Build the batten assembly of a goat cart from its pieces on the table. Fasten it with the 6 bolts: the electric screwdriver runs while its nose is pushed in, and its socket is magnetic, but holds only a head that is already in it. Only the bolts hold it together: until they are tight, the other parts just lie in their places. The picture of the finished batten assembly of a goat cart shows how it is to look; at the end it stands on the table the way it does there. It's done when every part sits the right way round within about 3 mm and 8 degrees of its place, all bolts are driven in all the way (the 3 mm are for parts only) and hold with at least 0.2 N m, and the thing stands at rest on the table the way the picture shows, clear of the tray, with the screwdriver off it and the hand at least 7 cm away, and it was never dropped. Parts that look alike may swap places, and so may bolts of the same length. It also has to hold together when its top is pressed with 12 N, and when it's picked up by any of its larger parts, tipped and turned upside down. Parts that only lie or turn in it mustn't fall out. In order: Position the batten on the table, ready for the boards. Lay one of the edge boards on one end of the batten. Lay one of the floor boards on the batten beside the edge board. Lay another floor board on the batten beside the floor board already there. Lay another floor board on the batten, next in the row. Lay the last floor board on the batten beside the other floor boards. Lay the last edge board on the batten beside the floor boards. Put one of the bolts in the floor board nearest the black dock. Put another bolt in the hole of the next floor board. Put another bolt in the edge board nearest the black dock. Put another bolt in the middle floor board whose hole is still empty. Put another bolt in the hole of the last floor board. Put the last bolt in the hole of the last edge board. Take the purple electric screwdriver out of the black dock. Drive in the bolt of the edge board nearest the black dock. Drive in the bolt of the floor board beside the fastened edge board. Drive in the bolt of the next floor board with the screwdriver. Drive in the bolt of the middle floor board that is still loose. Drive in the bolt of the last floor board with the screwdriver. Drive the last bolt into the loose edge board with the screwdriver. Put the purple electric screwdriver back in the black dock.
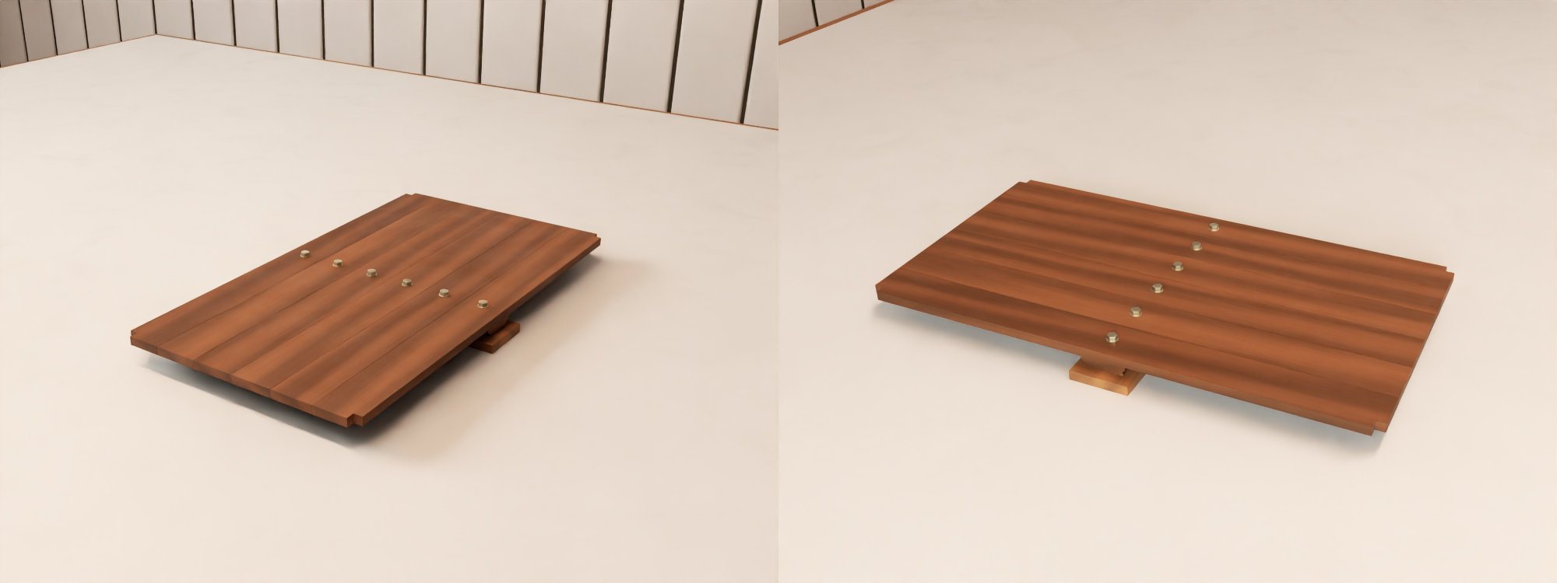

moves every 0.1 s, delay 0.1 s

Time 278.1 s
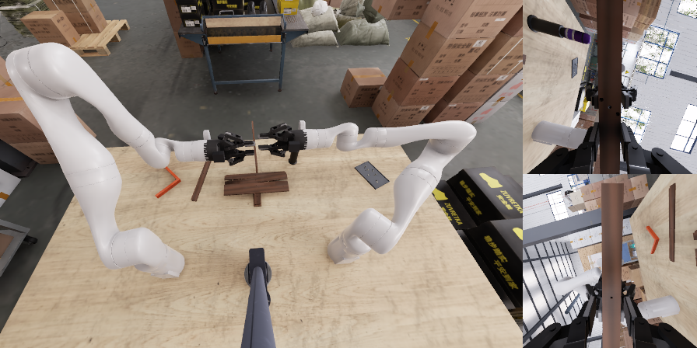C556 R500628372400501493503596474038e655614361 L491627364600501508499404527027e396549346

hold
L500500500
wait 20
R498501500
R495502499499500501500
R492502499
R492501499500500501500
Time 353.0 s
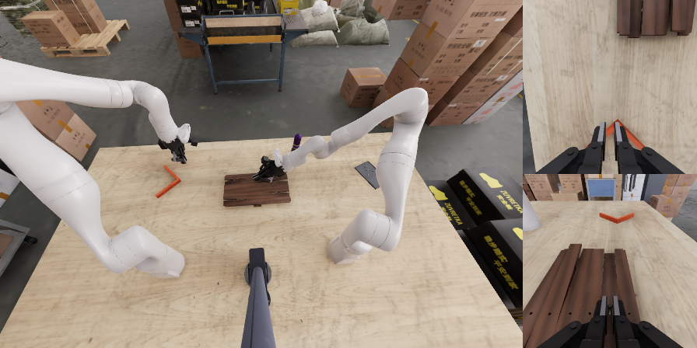C556 R493692376420559496495500600006e622599382 L412668385502600501507501400011e373546330

R500502500500500506500
R502502500499500510500
R502503500499500512500
R502503500499500511500
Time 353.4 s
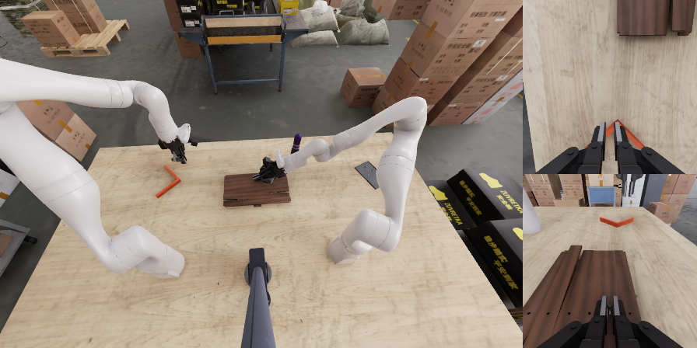C556 R494693376414551495495500600006e633617380 L412668385502600501507501400011e373546330

R501503500
hold
R500502500
hold
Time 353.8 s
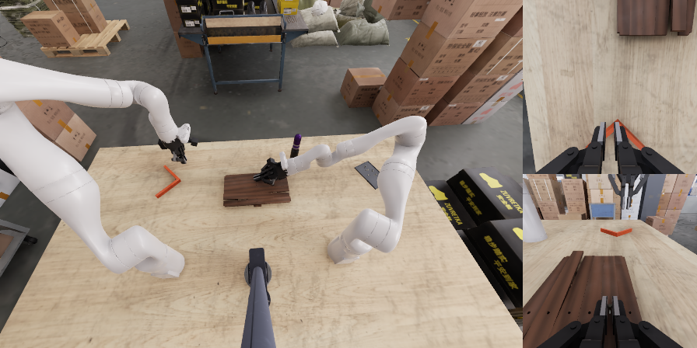C556 R494693376410544495495500600006e637624379 L412668385502600501507501400011e373546330

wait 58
R500502500500500500515
R500502500500500500506
hold
hold
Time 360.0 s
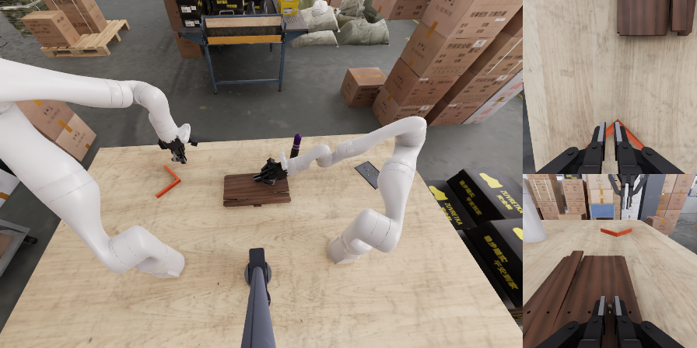C556 R494694376410544495495500600021e637624379 L412668385502600501507501400011e373546330

hold
R502498500
R504494500
R508488500500500499500
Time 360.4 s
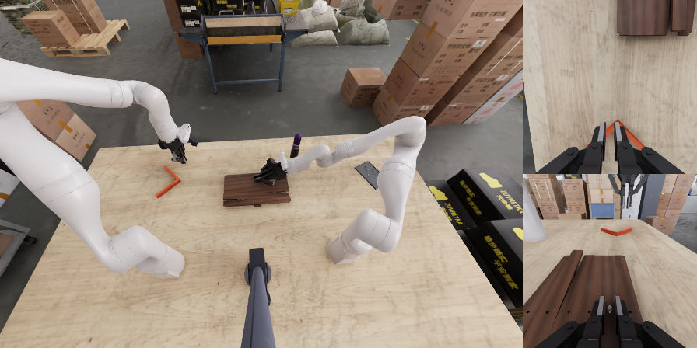C556 R495693376410544495495500600012e637623378 L412668385502600501507501400011e373546330

R514484501501500498500
R524483502501500495505
R535485503502499493500e515453477
R546490503503498490500
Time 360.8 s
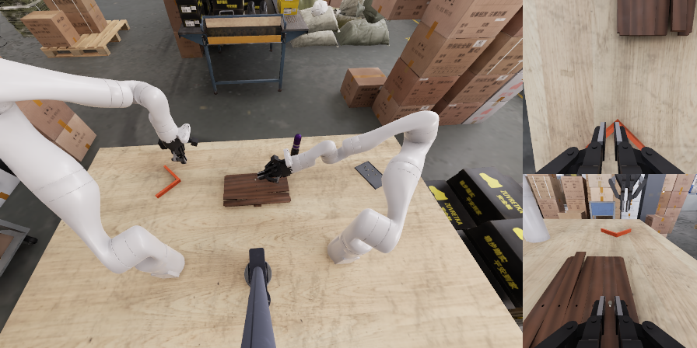C556 R500688376412547496495500600012e640613375 L412668385502600501507501400011e373546330

R553497502504498488496
R556500503504498486500
R557502504504497485500
R558503505504497485500
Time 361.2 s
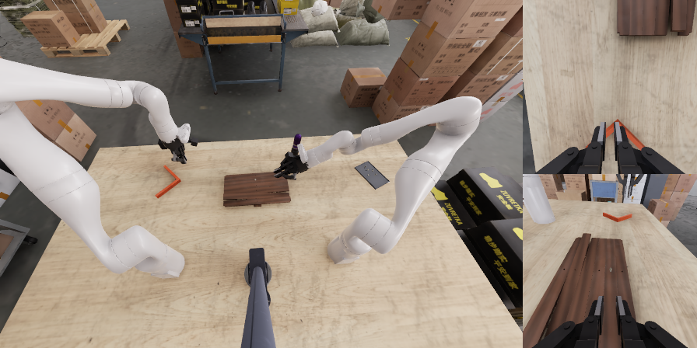C556 R521685377421561497492495600013e646591361 L412668385502600501507501400011e373546330

R559504505504497485500
R559504504503497485500
R558503504503497485500
R558503504503497485500
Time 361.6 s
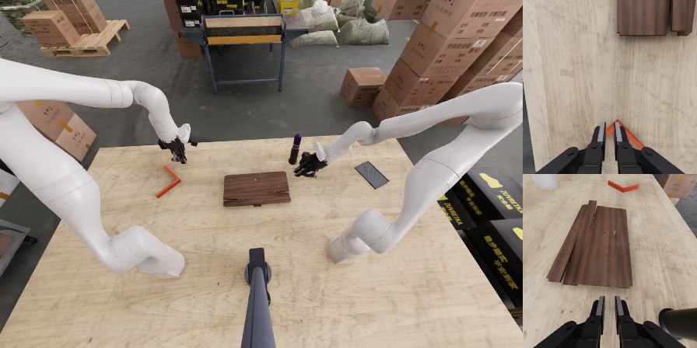C556 R545686378435576498487492599014e645573347 L412668385502600501507501400011e373546330

R559503505503496485500
R560503505503496485500
R560502505503496485500
R559502504503496485500
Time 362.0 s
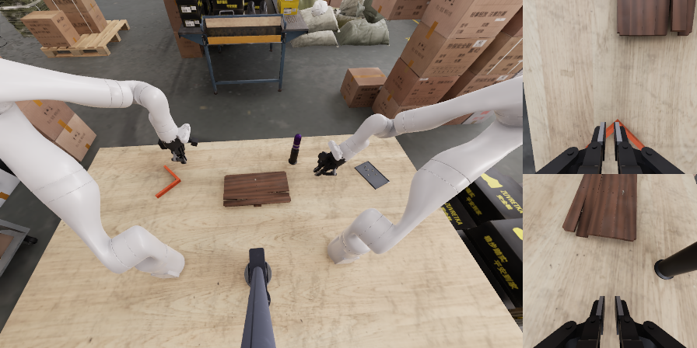C556 R573687380455589499480491598014e641560334 L412668385502600501507501400011e373546330

R559502505503497485500
R560502504502497484500
R560502505502496484500
R559501505502496485500
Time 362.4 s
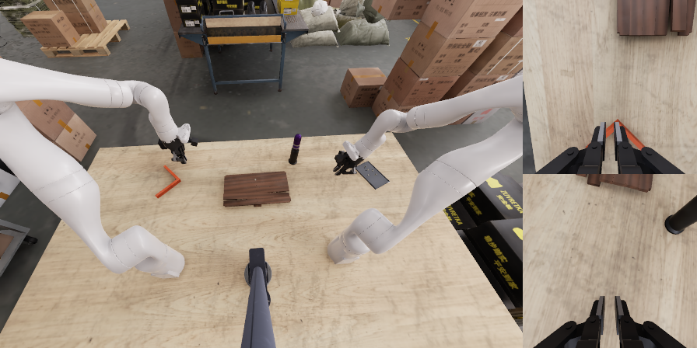C556 R594688381472596501475492596014e638555330 L412668385502600501507501400011e373546330

R559501505502496485500
R558501504502496485500
R555503503501496485500
R546507503501497487500
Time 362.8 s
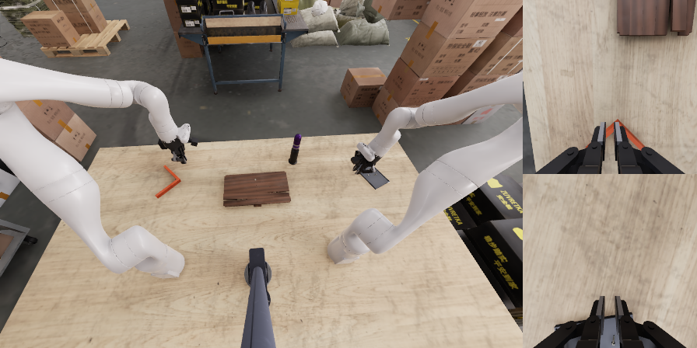C556 R622688382494600503467495594014e634551328 L412668385502600501507501400011e373546330

R534511503501498490500
R521514502501499494500
R510515501500499497500
R503514501
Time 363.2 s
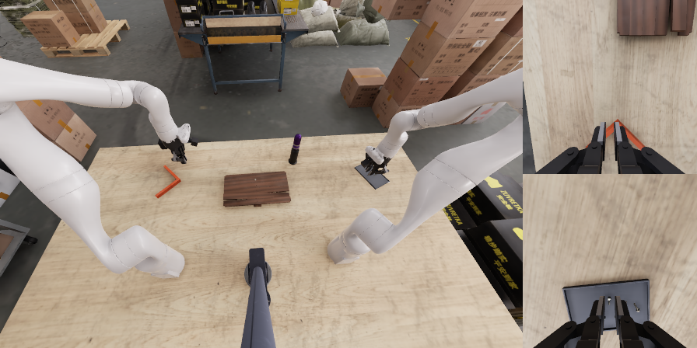C556 R634692383505600504465498594014e634552331 L412668385502600501507501400011e373546330

R500509501
R500505500
hold
hold
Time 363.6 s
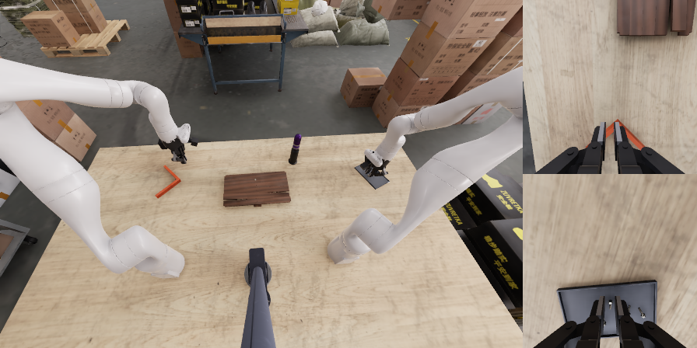C556 R635696383506600503464499593014e634553333 L412668385502600501507501400011e373546330

hold
hold
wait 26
R500501500500501500500
R500505501500502499500
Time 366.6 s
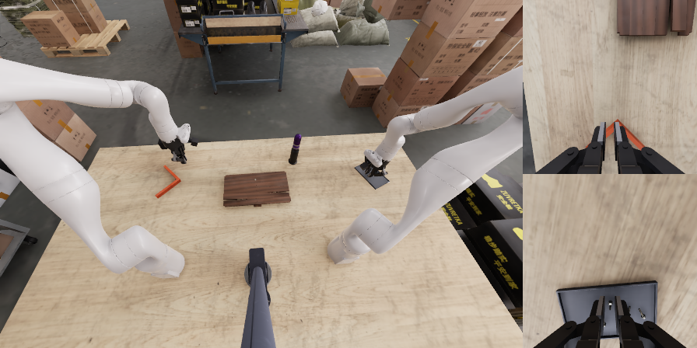C556 R635696383506600503464499593014e634553333 L412668385502600501507501400011e373546330

R500507501500503499500
R499507501
R501504500
hold
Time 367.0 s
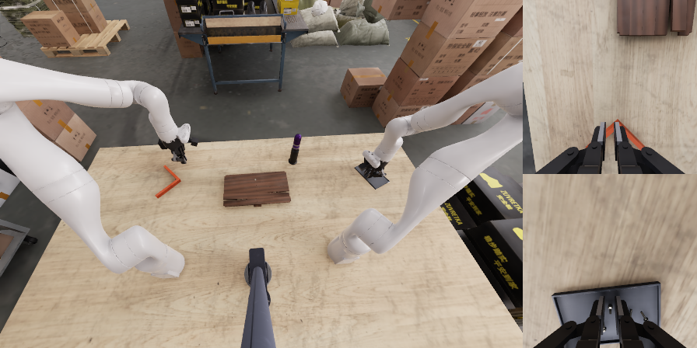C556 R635698384507600503467499595014e634554336 L412668385502600501507501400011e373546330

R500500500500500500486
hold
hold
hold
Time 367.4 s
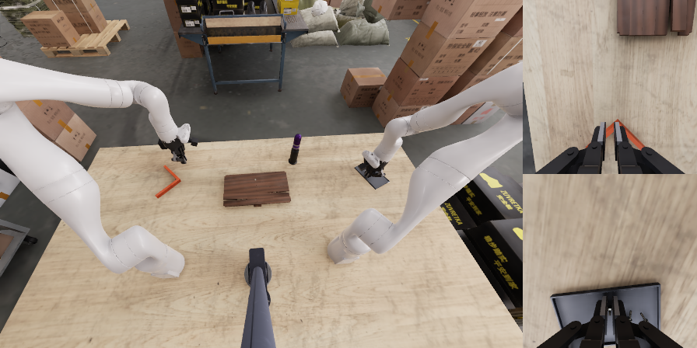C556 R635698384507600503467499594006e634554336 L412668385502600501507501400011e373546330

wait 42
R500499500
R500496500
R499490500
R497483499500500501500
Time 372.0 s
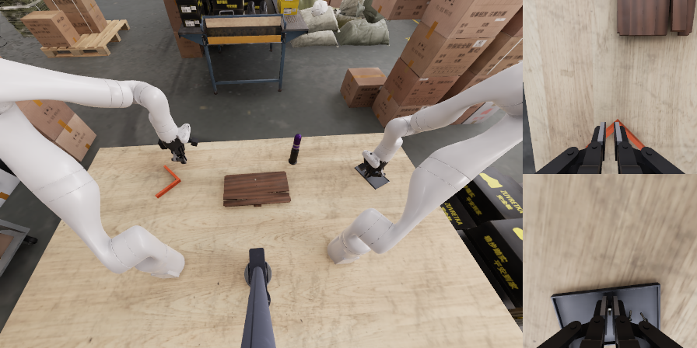C556 R635698384507600503467499594006e634554336 L412668385502600501507501400011e373546330

R489479498500500503500
R478477497500501505500
R465480496499502507500
R454485494499503509500
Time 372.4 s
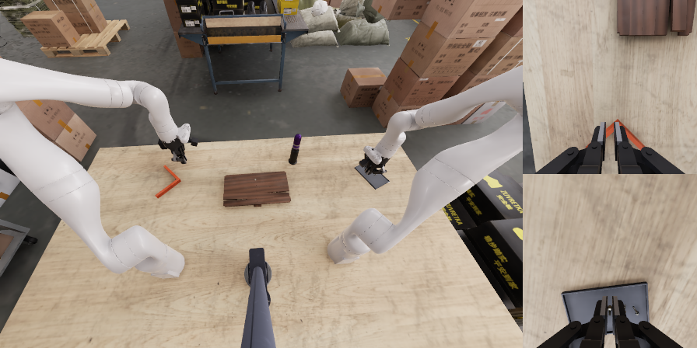C556 R630690383503600504468498595006e632550330 L412668385502600501507501400011e373546330

R447491493498503511500
R444494493498503512500
R443495494498503513500
R442496494498503513500
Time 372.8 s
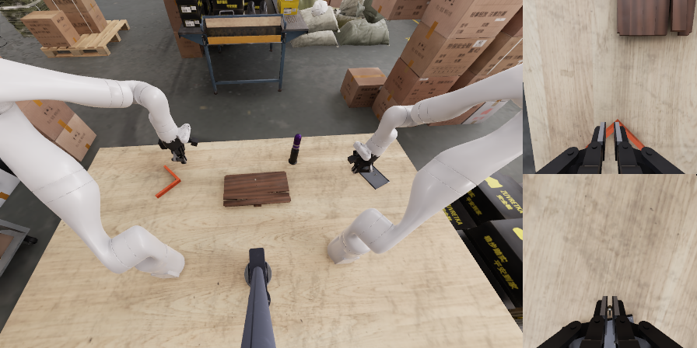C556 R609685380490599502472495596006e630547328 L412668385502600501507501400011e373546330

R441496494498503513500
R441497494498503513500
R442498494498503513500
R442498494498503513500
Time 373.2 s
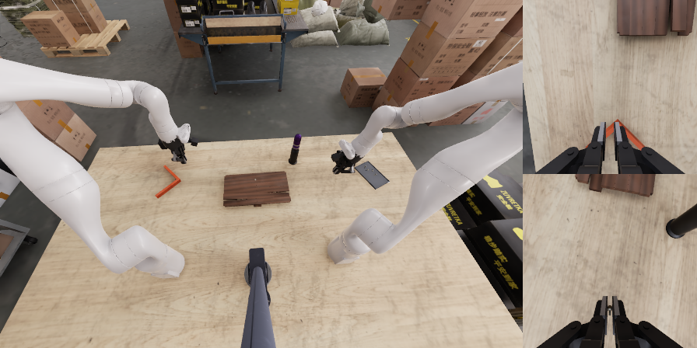C556 R582683378471596500478494597006e630550331 L412668385502600501507501400011e373546330

R442497493498503512500
R442497493498503512500
R442498493498503513500
R443498493498503513500
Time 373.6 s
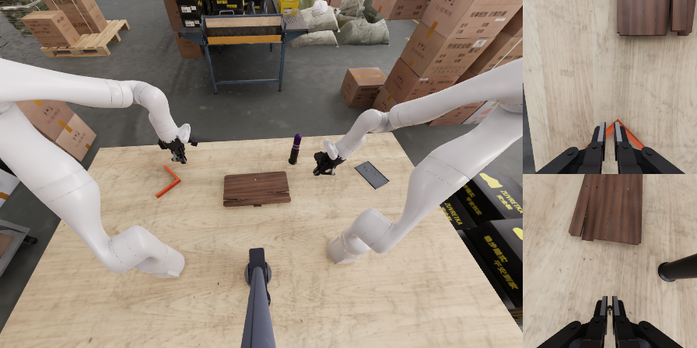C556 R561682376458591499483493598006e631552336 L412668385502600501507501400011e373546330

R442499493497503513500
R442499493497503513500
R442500493497502512500
R442500493497502512500
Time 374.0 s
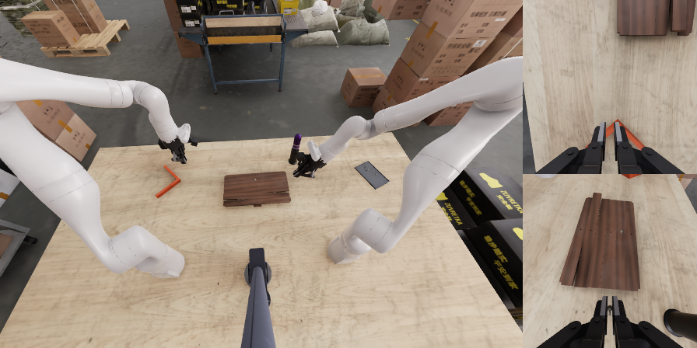C556 R537682373442582497488495599006e631560348 L412668385502600501507501400011e373546330

R441500493497503512500
R442500494497503513500
R445502494497502512500
R450505494497502511500
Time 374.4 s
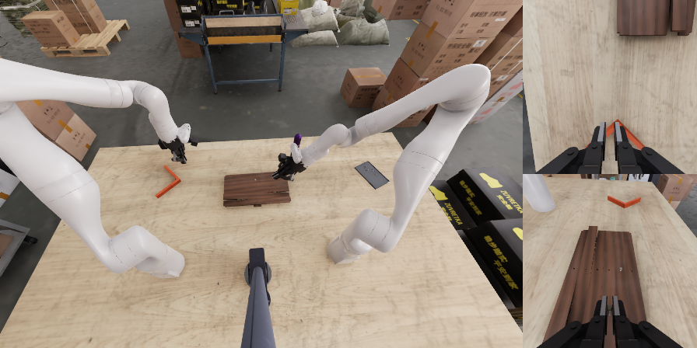C556 R511682370428569496492498600006e626577368 L412668385502600501507501400011e373546330

R458508495498502509500
R469512497499502507500
R481515498499501504500
R491516499
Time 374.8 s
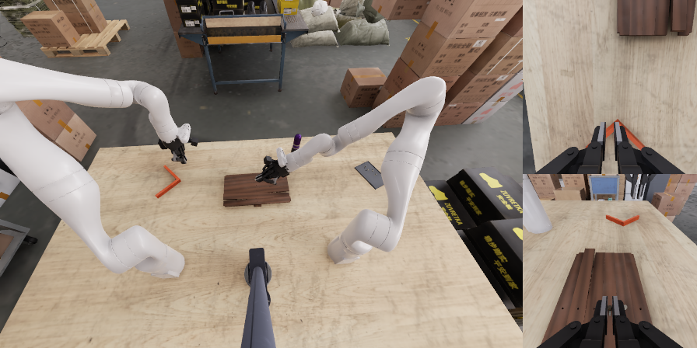C556 R495685369421561495494500600006e621591379 L412668385502600501507501400011e373546330

R497513501500501501500
R500510501
hold
R500502500
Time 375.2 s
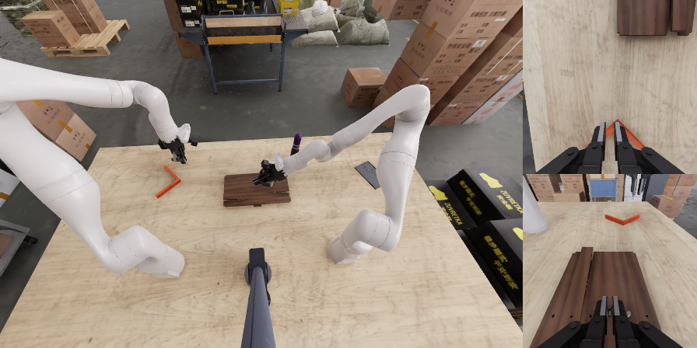C556 R494690369420560496495500600006e621597381 L412668385502600501507501400011e373546330

R500501500
hold
hold
hold
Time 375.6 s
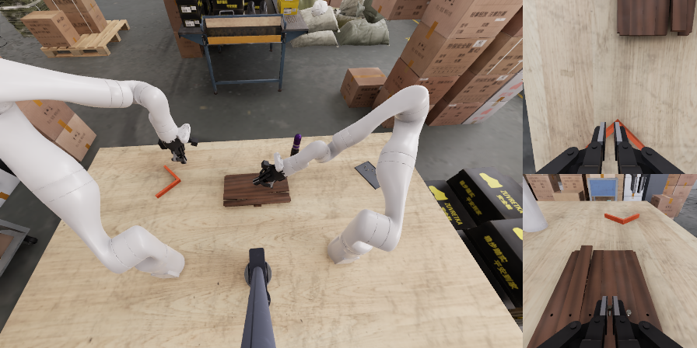C556 R494691369420560496495500600006e621597381 L412668385502600501507501400011e373546330

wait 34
R500502500
R500504499
R500504499
R500502500500500501500
R500502500500500504500
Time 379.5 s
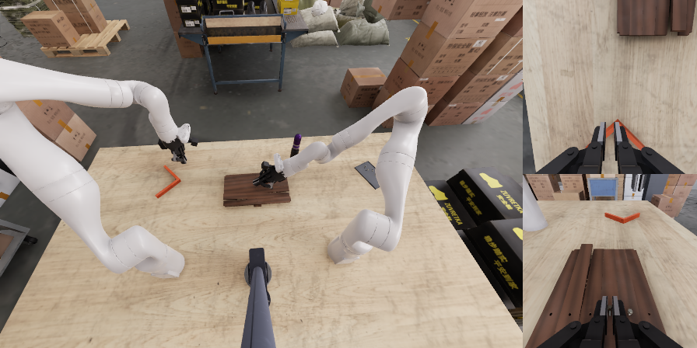C556 R494692368420559496495500600006e621598382 L412668385502600501507501400011e373546330

R501502500499500507500
R502503500499500511500
R503502500499499513500
R503502500499500511500
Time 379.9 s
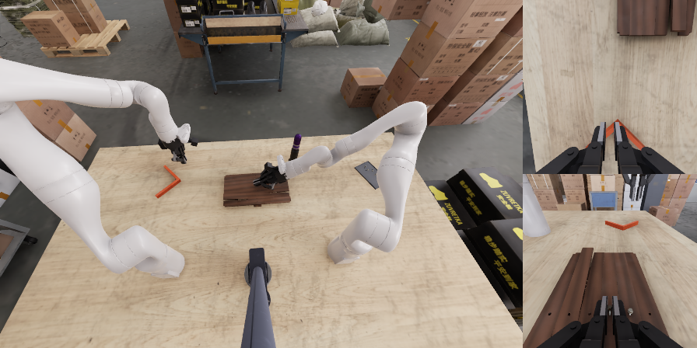C556 R494693368412547495494500600006e634619380 L412668385502600501507501400011e373546330

R501502500
hold
hold
hold
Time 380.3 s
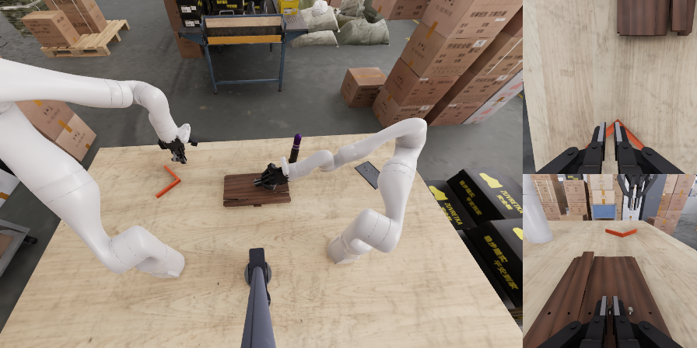C556 R495693368410543495495501600006e638626378 L412668385502600501507501400011e373546330

hold
hold
hold
hold
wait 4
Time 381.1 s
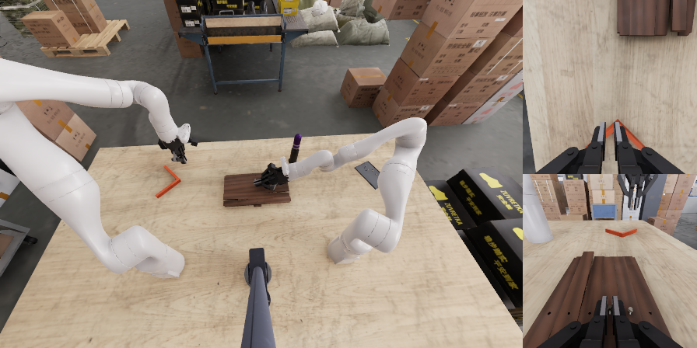C556 R495693368410544495495501600006e638625378 L412668385502600501507501400011e373546330

hold
hold
hold
hold
hold
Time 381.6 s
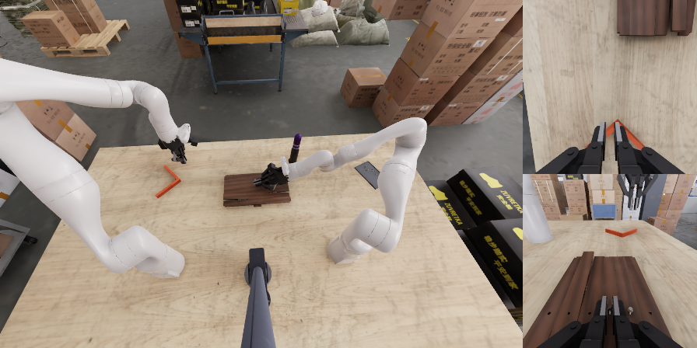C556 R495693368410544495495501600006e638625378 L412668385502600501507501400011e373546330

hold
hold
hold
hold
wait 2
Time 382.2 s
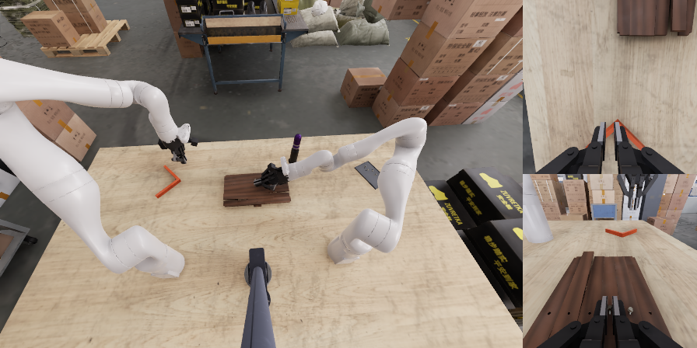C556 R495693368410544495495501600006e638625378 L412668385502600501507501400011e373546330

hold
hold
hold
hold
hold
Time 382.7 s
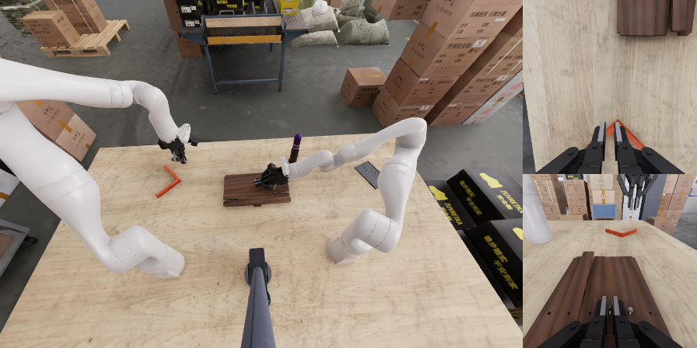C556 R495693368410544495495501600006e638625378 L412668385502600501507501400011e373546330

hold
hold
hold
hold
hold
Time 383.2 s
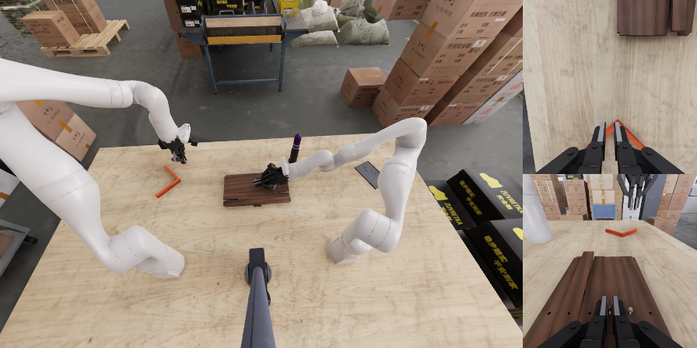C556 R495693368410544495495501600006e638625378 L412668385502600501507501400011e373546330

hold
hold
hold
hold
hold
